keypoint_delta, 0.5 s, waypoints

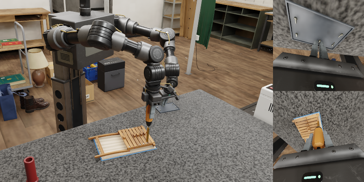R 94 623 1023, -3 100 -1, 36 0 -93, 31. L 219 812 1467, -14 95 27, -88 0 -47, 7. Base. Camera 829, 2 44 90, 100 -5 0

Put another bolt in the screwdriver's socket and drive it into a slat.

R502500503511500469489500527 L500501501496501497504501502 B500500500
